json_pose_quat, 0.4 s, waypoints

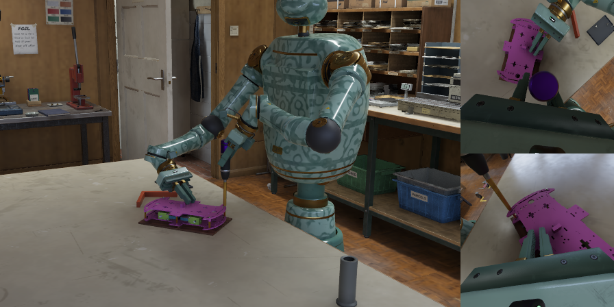R 460 -41 64, -22 80 -56, 97 26 0, 10. L 374 36 200, 34 -41 -85, -76 -64 0, 32. Base. Camera 1194 1558 626, -47 -85 -23, -88 48 1
{"right": {"position": [0.460, -0.041, 0.064], "rotation": [0.373, -0.536, -0.701, -0.287], "gripper": 0.010}, "left": {"position": [0.374, 0.036, 0.200], "rotation": [0.118, 0.872, -0.405, 0.250], "gripper": 0.032}, "base": [0.000, 0.000, 0.000]}

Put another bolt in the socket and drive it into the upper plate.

{"right": {"position": [0.461, -0.041, 0.062], "rotation": [0.372, -0.537, -0.701, -0.287]}, "left": {"position": [0.374, 0.036, 0.194], "rotation": [0.117, 0.873, -0.404, 0.247], "gripper": 0.000}}
